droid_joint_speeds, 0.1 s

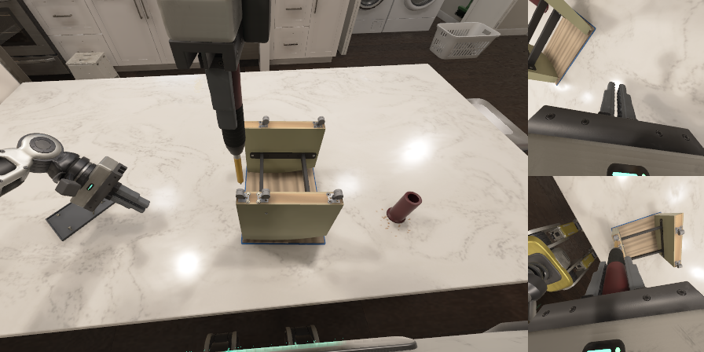R joints 111 12 -81 100 -68 99 9, 339 20 1148, 0 0 -100, 99 -14 0, 30. L joints 41 59 -59 80 114 -77 26, 399 268 842, -18 -67 -72, -41 72 -56, 6. Torso joints 443. Base. Head -4 53. Camera 114 -5 1308, 60 -4 -80, -7 -100 0

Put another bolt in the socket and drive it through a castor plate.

[-0.08, 0.67, 0.06, 0.52, 0.01, 0.08, -0.13, 0.82, 0.15, 0.01, -0.03, -0.08, -0.61, -0.03, -0.95, 0.95, 0.005, 0.000, 0.000, 0.00, 0.00, 0.00]
